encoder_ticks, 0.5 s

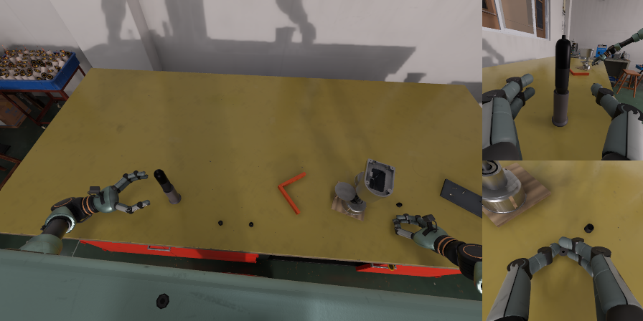R joints -20 48 67 112 -29 -4, 411 -543 28, 67 18 -72, 44 -88 18, 4, tips 0 -12 145, 12 2 144, -12 14 147. L joints 2 36 40 132 -98 -37, 397 363 141, 41 -91 3, -91 -41 0, 89, tips 0 54 146, 12 -53 147, -12 -52 147. Torso joints 811. Base. Camera 122 7 799, 54 5 -84, 10 -100 0
1820,2592,2812,3324,1713,2005,4,0,-12,145,12,2,144,-12,14,147,2075,2452,2502,3549,930,1627,89,0,54,146,12,-53,147,-12,-52,147,811,0,0,2048

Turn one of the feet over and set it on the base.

1914,2496,2543,3795,1505,1477,0,0,-5,143,12,2,144,-12,3,143,2075,2452,2502,3549,930,1627,90,0,54,146,12,-53,147,-12,-53,147,811,0,0,2048
